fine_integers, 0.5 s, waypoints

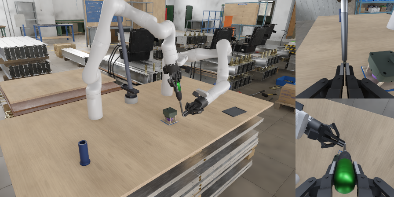R 500 -45 274, 7 29 -95, 35 -90 -25, 32. L 514 33 91, -16 -91 -38, -99 17 0, 2. Camera 1218 -855 645, -71 59 -38, 64 77 1
49965,-4462,27378,-28154,-4908,-1788,3221,51377,3343,9122,13314,-15891,9021,192

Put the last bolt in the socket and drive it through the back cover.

50004,-4273,27026,-28143,-4903,-1806,2285,51380,3364,9178,13314,-15890,9022,0
